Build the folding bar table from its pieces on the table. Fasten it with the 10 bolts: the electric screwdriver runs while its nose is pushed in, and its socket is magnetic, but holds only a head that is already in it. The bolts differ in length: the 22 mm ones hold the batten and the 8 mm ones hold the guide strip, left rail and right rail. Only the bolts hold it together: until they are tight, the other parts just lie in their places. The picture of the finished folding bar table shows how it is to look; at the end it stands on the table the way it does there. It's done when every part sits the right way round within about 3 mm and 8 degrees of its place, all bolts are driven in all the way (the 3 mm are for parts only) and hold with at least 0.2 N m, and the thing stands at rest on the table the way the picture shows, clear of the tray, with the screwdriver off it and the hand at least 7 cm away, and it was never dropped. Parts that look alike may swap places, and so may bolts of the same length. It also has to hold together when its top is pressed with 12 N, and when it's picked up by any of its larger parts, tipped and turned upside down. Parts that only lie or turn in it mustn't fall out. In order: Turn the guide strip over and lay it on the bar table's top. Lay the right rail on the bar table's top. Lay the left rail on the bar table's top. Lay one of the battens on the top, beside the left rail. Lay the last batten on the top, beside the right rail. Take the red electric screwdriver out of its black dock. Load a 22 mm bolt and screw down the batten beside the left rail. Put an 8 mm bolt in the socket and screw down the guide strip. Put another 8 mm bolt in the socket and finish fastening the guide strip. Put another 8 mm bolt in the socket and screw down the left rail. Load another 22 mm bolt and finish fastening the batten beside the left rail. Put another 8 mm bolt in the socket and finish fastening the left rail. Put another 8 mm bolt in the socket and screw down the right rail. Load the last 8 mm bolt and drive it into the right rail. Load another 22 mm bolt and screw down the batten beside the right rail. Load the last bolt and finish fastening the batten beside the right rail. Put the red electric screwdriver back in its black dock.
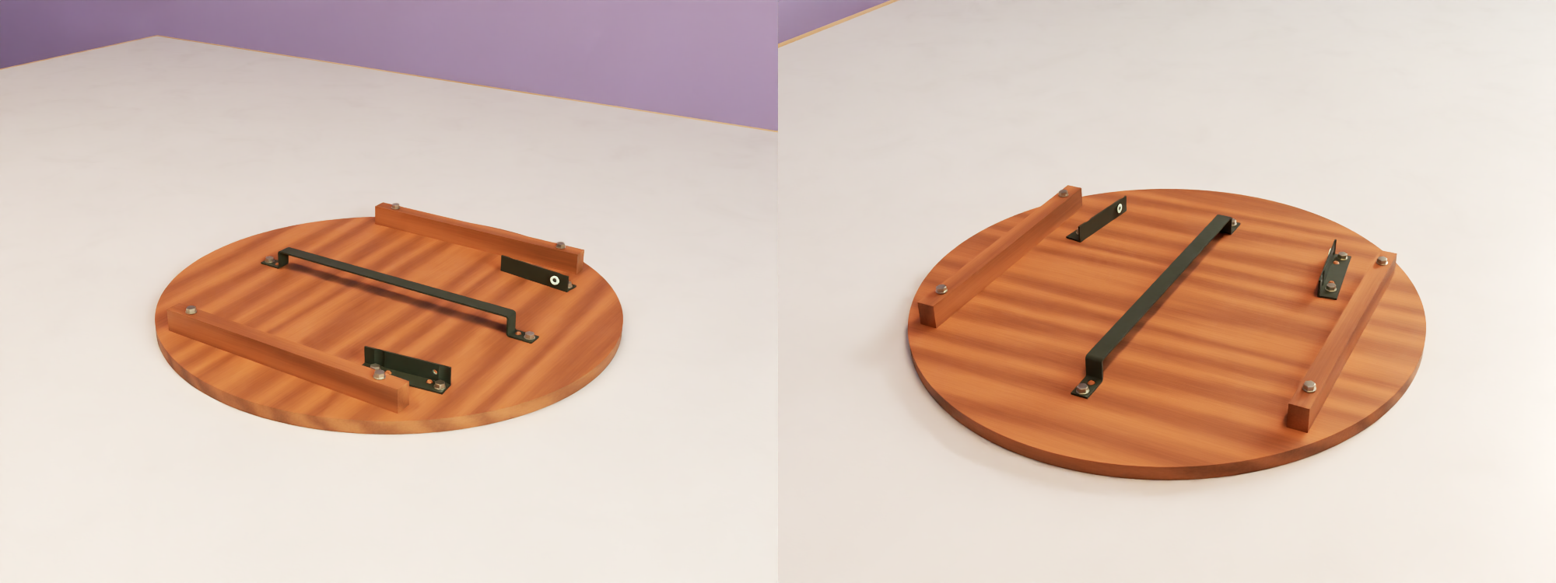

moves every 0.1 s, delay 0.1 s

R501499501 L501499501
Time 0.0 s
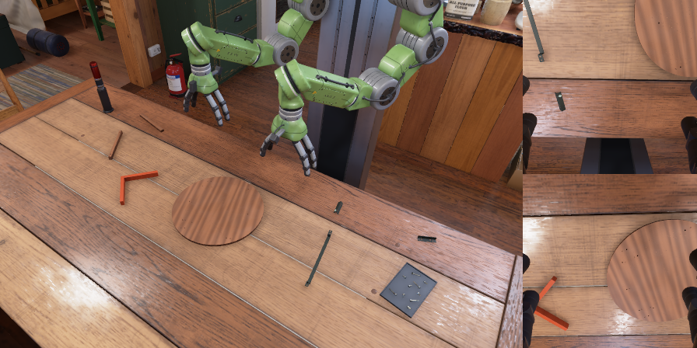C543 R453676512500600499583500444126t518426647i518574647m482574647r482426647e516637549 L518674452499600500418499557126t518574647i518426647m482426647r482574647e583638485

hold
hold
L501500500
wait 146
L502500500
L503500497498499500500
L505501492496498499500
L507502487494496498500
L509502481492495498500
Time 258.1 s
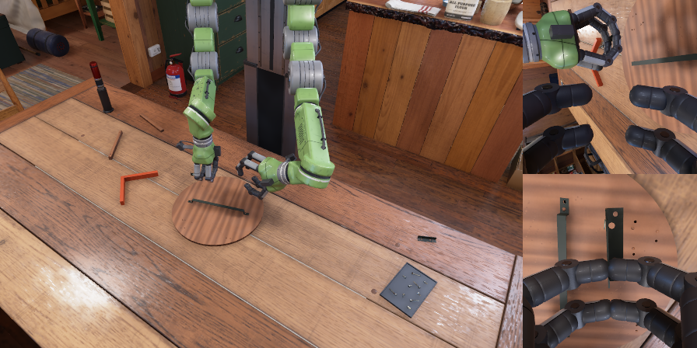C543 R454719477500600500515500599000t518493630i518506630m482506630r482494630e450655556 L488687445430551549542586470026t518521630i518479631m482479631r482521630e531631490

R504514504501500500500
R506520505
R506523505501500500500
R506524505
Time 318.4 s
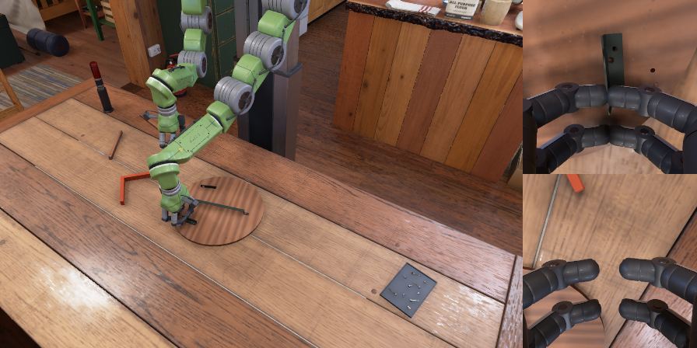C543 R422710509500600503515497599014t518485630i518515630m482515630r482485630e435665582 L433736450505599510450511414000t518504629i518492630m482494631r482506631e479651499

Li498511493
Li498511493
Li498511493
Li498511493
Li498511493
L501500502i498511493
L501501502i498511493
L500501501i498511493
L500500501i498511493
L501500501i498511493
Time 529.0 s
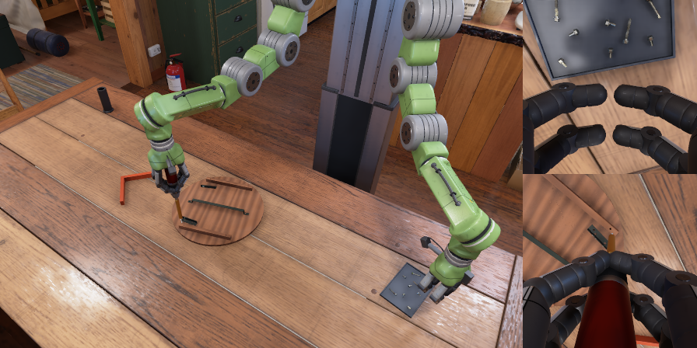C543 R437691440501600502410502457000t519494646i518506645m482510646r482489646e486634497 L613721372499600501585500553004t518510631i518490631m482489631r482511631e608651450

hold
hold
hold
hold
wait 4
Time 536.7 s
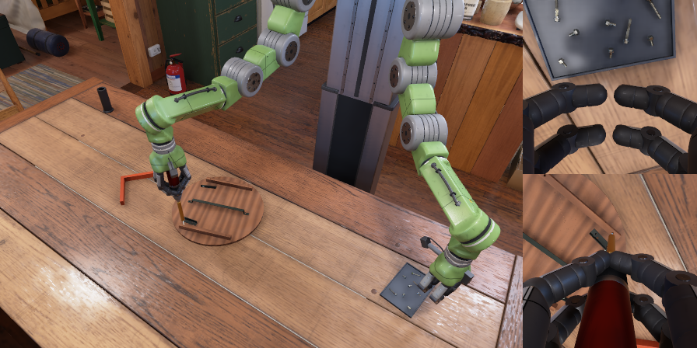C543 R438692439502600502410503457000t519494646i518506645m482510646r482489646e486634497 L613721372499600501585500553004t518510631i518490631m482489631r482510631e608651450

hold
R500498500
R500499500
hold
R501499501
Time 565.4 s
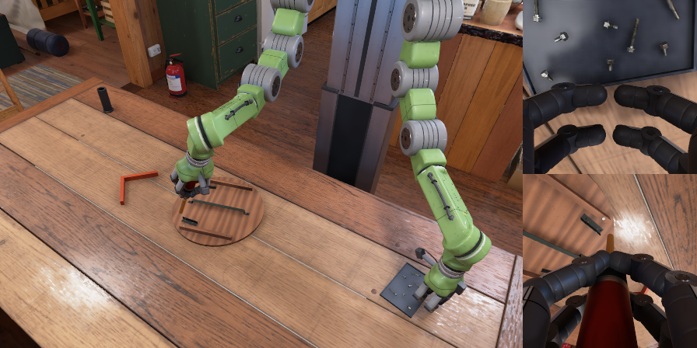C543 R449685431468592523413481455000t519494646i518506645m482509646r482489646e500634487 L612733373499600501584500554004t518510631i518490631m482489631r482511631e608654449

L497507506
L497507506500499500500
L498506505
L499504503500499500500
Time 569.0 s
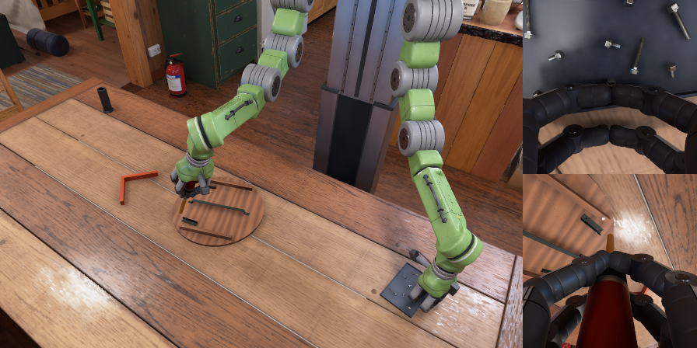C543 R449685431468592523413481455000t519494646i518506645m482509646r482489646e500634487 L611738375499600502583500555000t518507631i518493631m482494631r482506631e607656450

L500503501
L500503502
L500502502
hold
hold
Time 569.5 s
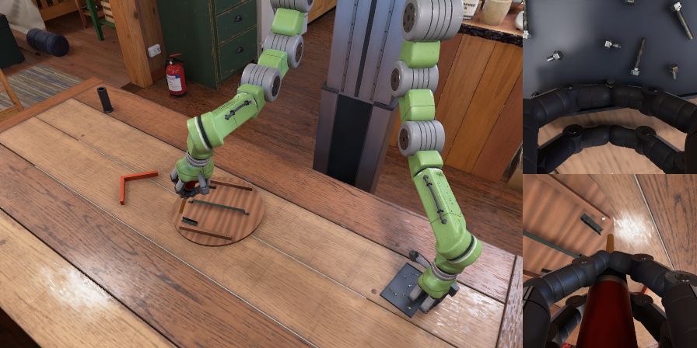C543 R449685431468592523413481455000t519494646i518506645m482509646r482489646e500634487 L611739375499600502583500555000t518507630i518493630m482494631r482506631e607656449

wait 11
Li500503499
L500501502m500503499r500497499
L500500502
L500497502
L500494502m500503498r500497498
L500489501i500504498
L500486501
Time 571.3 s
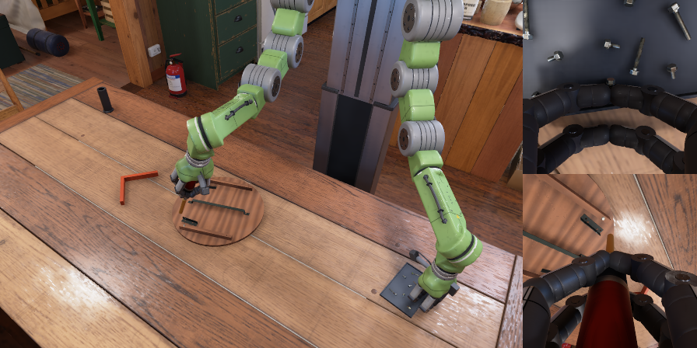C543 R449685431468592523413481455000t519494646i518506645m482509646r482489646e500634487 L611738375499600502583500555000t518507630i518493631m482494631r482506631e607656450

L500487501
L500490501
L500494502
hold
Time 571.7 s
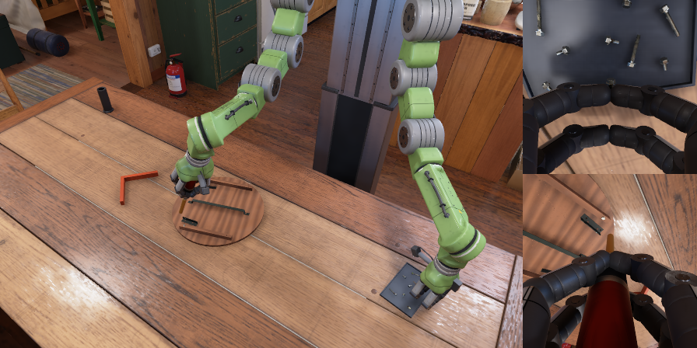C543 R449685431468592523413481455000t519494646i518506645m482509646r482489646e500634487 L611733375499600501583500555000t518507631i518493631m482494631r482506631e607655451

L500499501
hold
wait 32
R501498502
R503497502500500499500 L498497502500499501500
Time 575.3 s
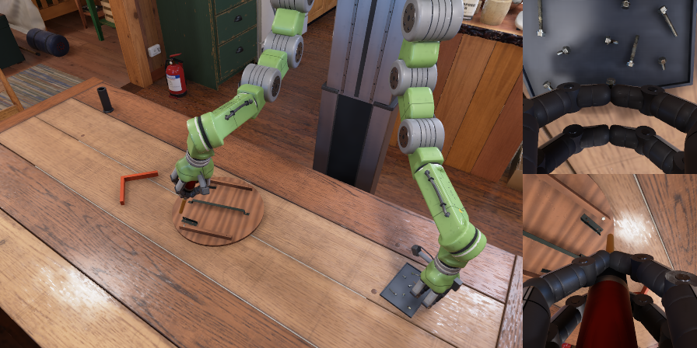C543 R449685431468592523413481455000t519494646i518506645m482509646r482489646e500634487 L611733375499600502583500555000t518507631i518493631m482494631r482506631e607655451

R505497501 L495494503501499502500
R509496501499500498500 L489492507504498503500
R513495502498500497500 L481491511507496505500
R518493502497500495500 L471489515509494507500
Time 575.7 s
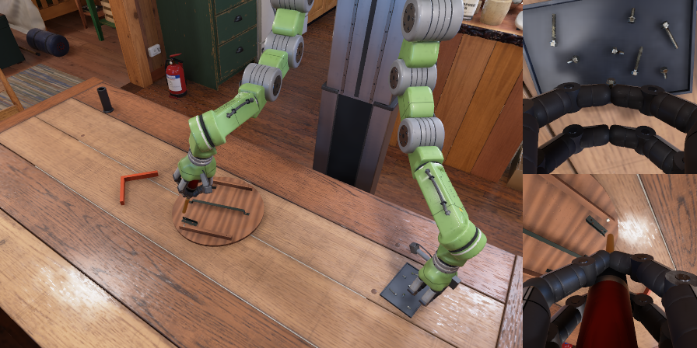C543 R452684431470593522412483455000t519494646i518506645m482509646r482489646e501633487 L608731377496600505582500557000t518507631i518493631m482494631r482506631e607654451

R522492502496500495500 L463489519512493510500
R524491502496500494500 L457490523514491512500
R524491502496500494500 L453491525515490514500
R524491502496500494500 L451492525515490515500
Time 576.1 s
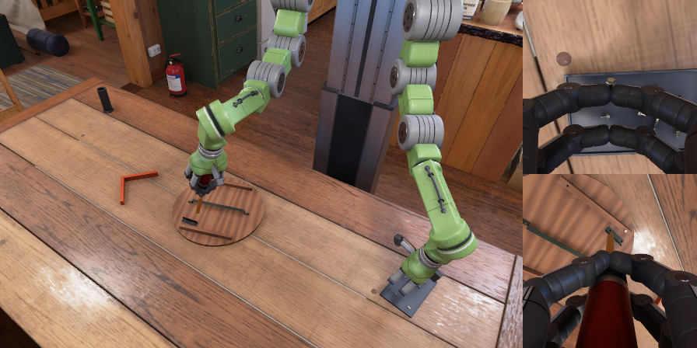C543 R461682431477596517412487455000t519494646i518506645m482509646r482489646e504633491 L592727385481596520575501566000t518507631i518493631m482494631r482506631e605650449

R525491502497500494500 L450492525515490516500
R525491502497500493500 L451493526515490516500
R524492502497501493500 L451493527514490517500
R524492502496501493500 L451493527513490517500
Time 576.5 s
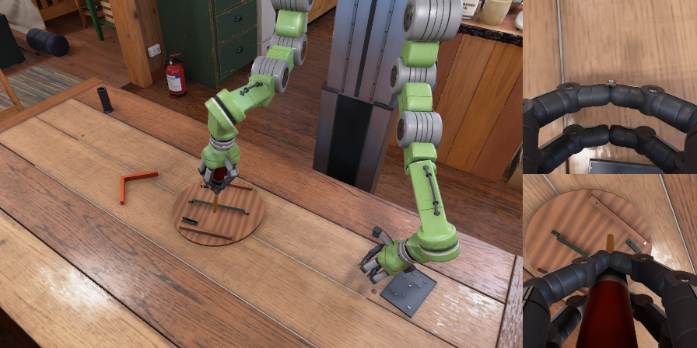C543 R472678431485598512411492456000t519494646i518506645m482509646r482489646e507631494 L571724395458584535564501576000t518507631i518494631m482494631r482506631e603647448

R524491502496500494500 L450494528513490518500
R524491503496500494500 L451494528512490519500e496509510
R524491503496500494500 L452494528511490519500
R524491502497500493500 L452494527510490519500
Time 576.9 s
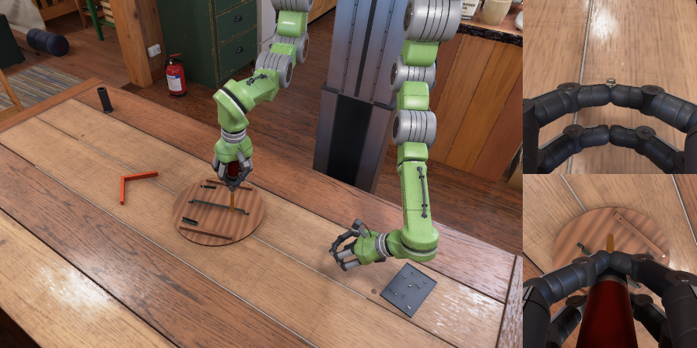C543 R482675431493600506410497456000t519494646i518506645m482509646r482489646e509630498 L550721406435564540553501585000t518507631i518494631m482494631r482506631e601648451

R524491502497500493500e505498506 L450494527510489519500
R524492501496500494500 L450495528509489520500
R524492501496500494500 L451494527508490520500
R524491501496500494500 L454492526507490519500
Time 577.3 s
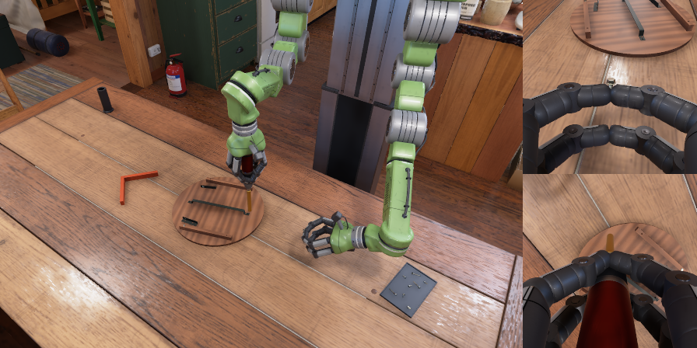C543 R494672431503600500410503456000t519494646i518506645m482509646r482489646e513629503 L527718418414536535539502592000t518507631i518494631m482494631r482506631e599654460

R523492502497500494500 L458492525506490518500
R520493502497500495500 L466493521505492515500
R515494502498500496500 L474494515503494511500
R510495501498500497500 L484495509502496507500
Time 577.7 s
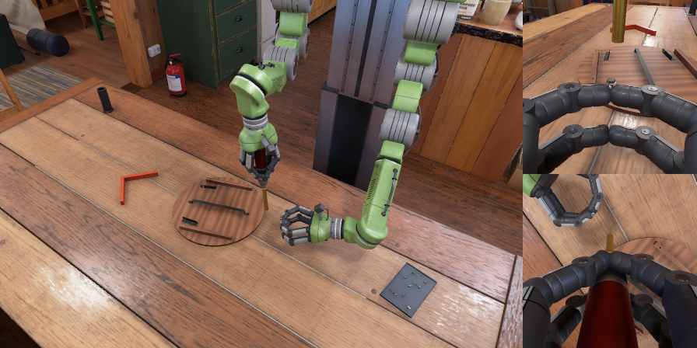C543 R502669432509599496410507456000t519494646i518506645m482509646r482489646e514628505 L513715425406517528529502596000t518507631i518494631m482494631r482506631e597658465

R507497501e500503500 L491496506501498504500
R504497501500500498500 Le499499500
R502498502500500499500 L499498502500499501500
R500498501
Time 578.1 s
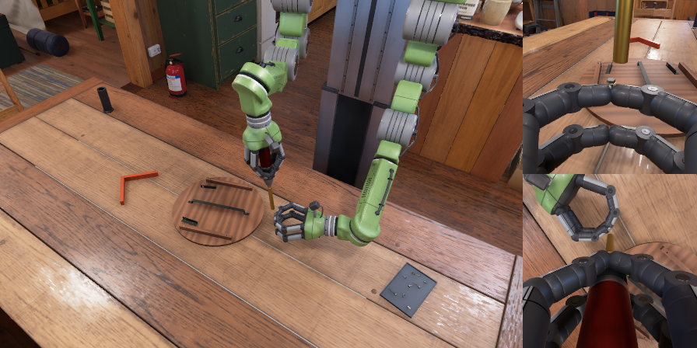C543 R504668432512599495411509456000t519494646i518506645m482509646r482489646e515629506 L509714427404512526526502596000t518507631i518494631m482494631r482506631e597659466

hold
hold
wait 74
L500499501501500500500t500496498i500507496m500507496r500493496
L499498503503500499500t500493496i500511493m500511493r500489493
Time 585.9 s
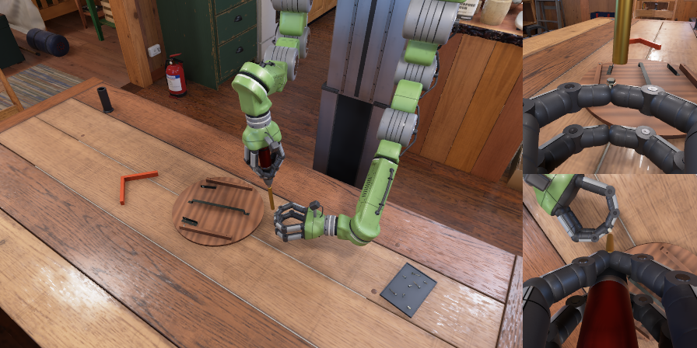C543 R504669432512599495411509456000t519494646i518506645m482509646r482489646e515628506 L509714427404512525526502597000t518507631i518494631m482494631r482506631e597658466

L498496505506499498500t500492495i500513491m500513492r500487492
L498495507509498498500
L498496506509498498500
L498497505507499499500
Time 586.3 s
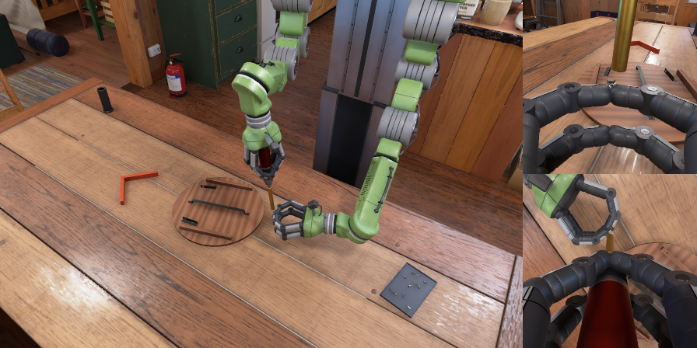C543 R504669431512599495411509456000t519494646i518506645m482509646r482489646e515628506 L509713428404512525524493597000t518506631i518494631m482494630r482506630e597658468

L499498503
L500497502
L500496501500500500500
hold
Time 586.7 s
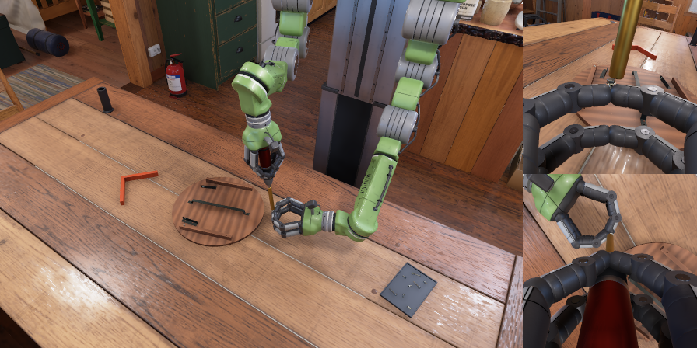C543 R504669432512599495411509456000t519494646i518506645m482509646r482489646e515628506 L508712429404511525523487596000t518506631i518494631m482494630r482506630e597657468

L500497501
hold
L500497501
hold
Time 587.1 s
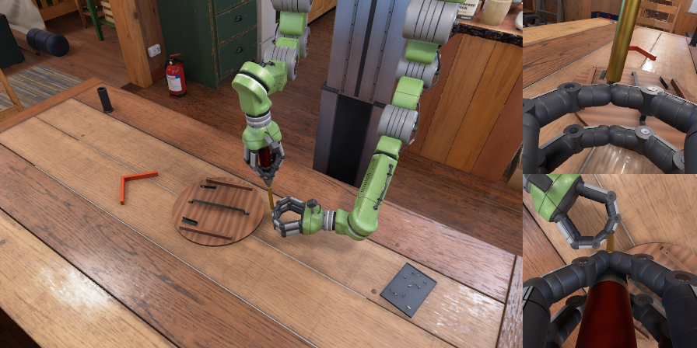C543 R504669432512599494411508456000t519494646i518506645m482509646r482489646e515628506 L508711429404511525523486596000t518506631i518494631m482494630r482506630e597657469

hold
L501498502
hold
hold
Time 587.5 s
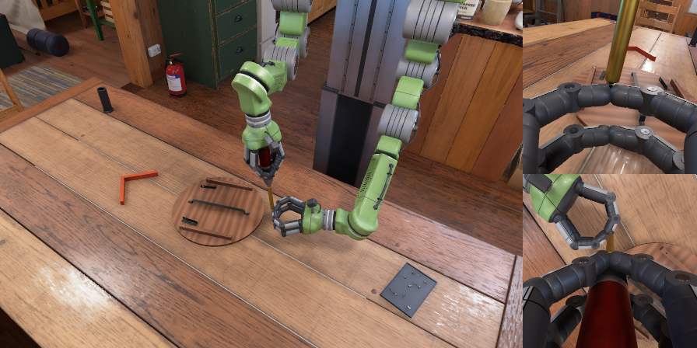C543 R504668431512599494411508456000t519494646i518506645m482509646r482489646e515628506 L508710430404511525523486596000t518506630i518494631m482494630r482506630e597657469

L500499502
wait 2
L501498502498500500500
L500498501495501501500
L500499499492501502500
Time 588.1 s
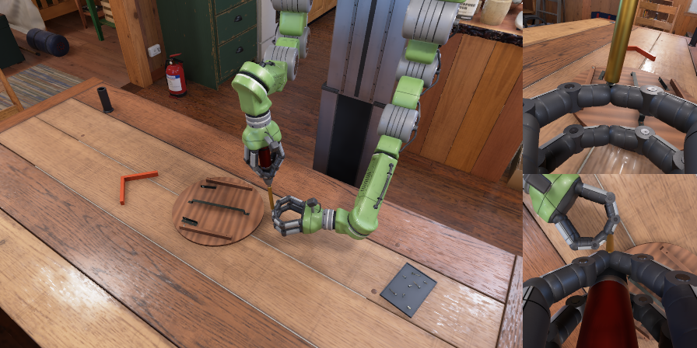C543 R504669432512599495411509456000t519494646i518506645m482509646r482489646e515628506 L508711430404511525523487596000t518506630i518494631m482494630r482506630e598657470

L499499498490502503500
L499499498489502503500
L499498498492501502500
L500497499
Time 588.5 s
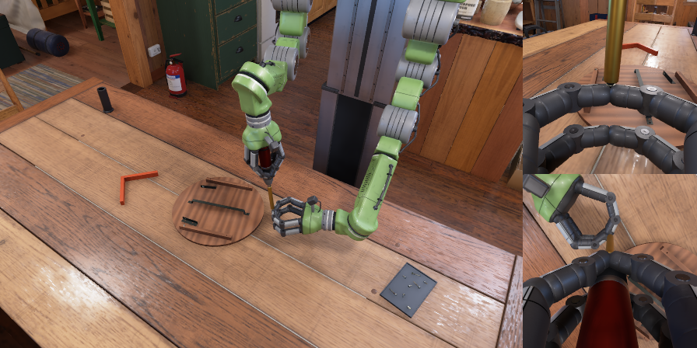C543 R504669432512599495411509456000t519494646i518506645m482509646r482489646e515628506 L508711429404511526526501597000t518506630i518494631m482494630r482506630e597658469

hold
hold
hold
hold
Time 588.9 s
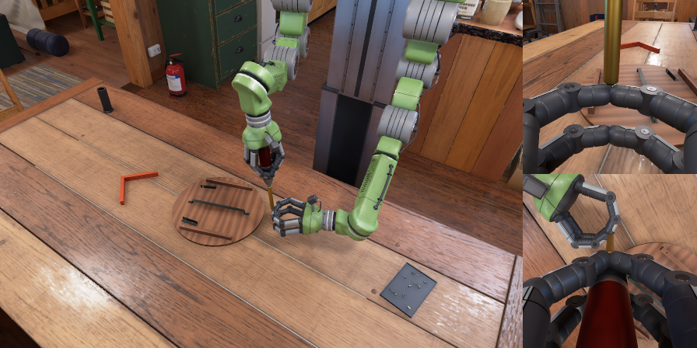C543 R504668432512599494411508456000t519494646i518506645m482509646r482489646e515628506 L508710429404511525526504597000t518506630i518494631m482494630r482506630e597658469

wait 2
Lt500493496
hold
R501500502500498500500
R501500501498487501500
R501500501497473502500
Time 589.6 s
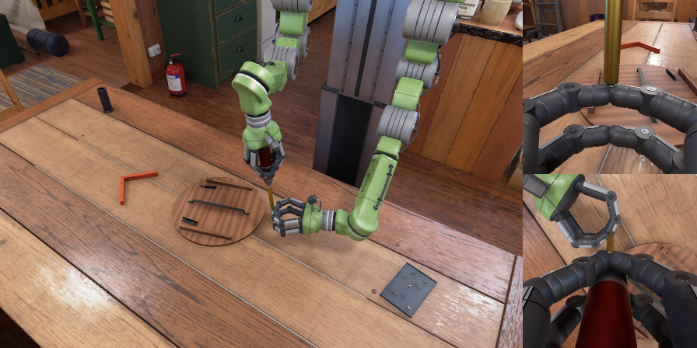C543 R504668432512599494414508450000t519494646i518506645m482509646r482489646e515629506 L508710429404511525526504597000t518506630i518494631m482494630r482506630e597658469

R501499501496465503500
R500499501496463503500
R501499501496470502500 Lt500493495i500511493
R501499501497481501500
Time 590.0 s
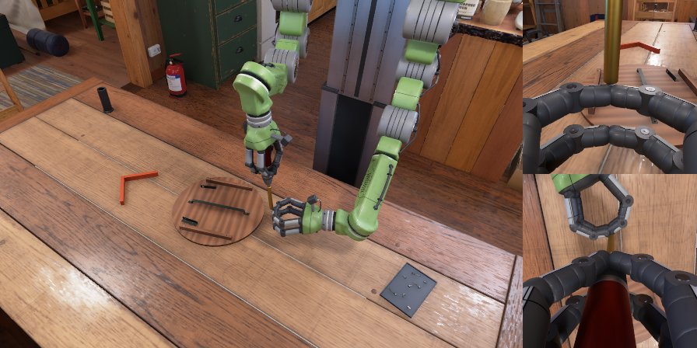C543 R504669432511599495444502417000t519494646i518506645m482509646r482489646e515630505 L508710428404511525526504597000t518505630i518495630m482494630r482506630e597658469

R501499501500504499500
R500499501503527498500
R500499502505543497500e499493501
R500499502506549496500
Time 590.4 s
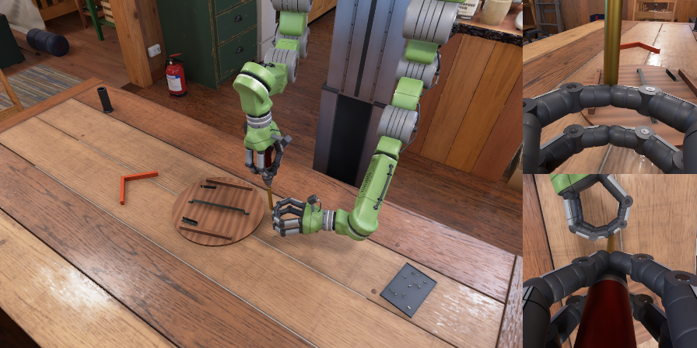C543 R504669432511599494432503427000t519494646i518506645m482509646r482489646e515630506 L508710429404511525526504597000t518505630i518495630m482494630r482506630e597658469

R500498502506552496500e499497500
R500498501506551496500e499501499 Le499499498
R500498501505547496500
R500498501504539497500e500497501
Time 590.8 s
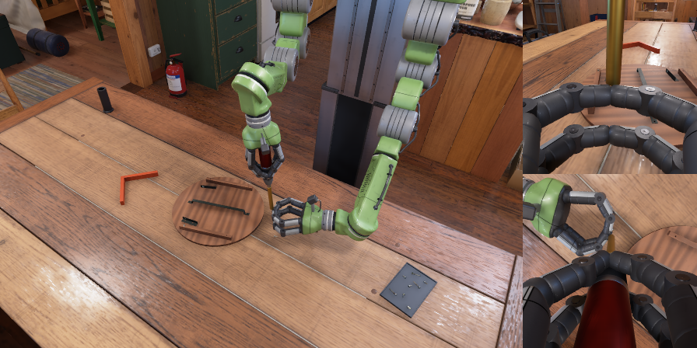C543 R504668431513599494401513499000t519494646i518506645m482509646r482489646e515628506 L508710429404511525526504597000t518505630i518495630m482494630r482506630e597657469

R501499502502517499500
R501498502499494500500
R501498501497476502500
R500499501496466503500
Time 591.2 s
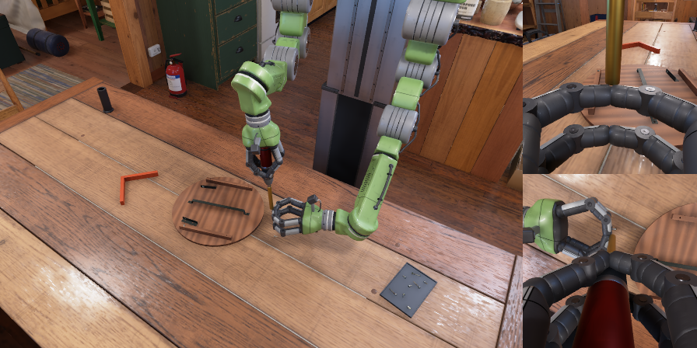C543 R504669431513599494401514506000t519494646i518506645m482509646r482489646e515628507 L508710429404511525526504597000t518505630i518495630m482494630r482506630e597658469

R501499501496463502500
R501498501496466502500
R501498501497479501500
R500498501
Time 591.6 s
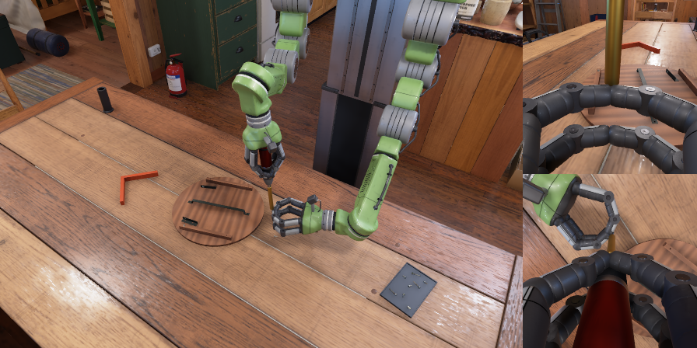C543 R504669432512599495409509458000t519494646i518506645m482509646r482489646e515630506 L508710429404511525526504597000t518505630i518495630m482494630r482506630e597658469

R500499501500499500500
hold
hold
hold
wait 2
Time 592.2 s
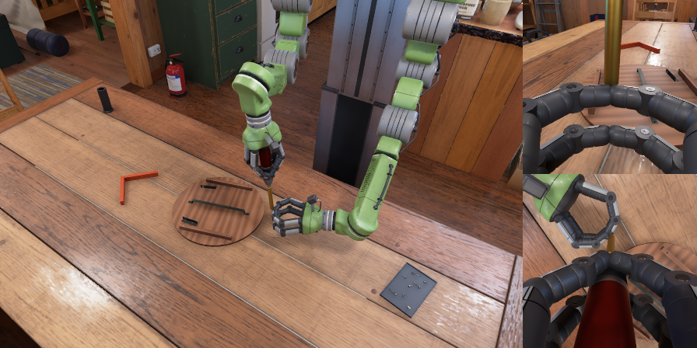C543 R504669432512599495411509456000t519494646i518506645m482509646r482489646e515631505 L508710429404511525526504597000t518505630i518495630m482494630r482506630e597658469

Lt500494496i500510494m500511493r500489493
Lt500495497i500508495m500509495r500491495
Lt500496498i500507497m500508496r500492496
Li500506497m500507496r500493496
L501500501t500497498i500505497
L501501501m500506497r500494497
L500502501t500497498i500504497
L500503501m500505497r500495497
L501504500t500498499i500504498
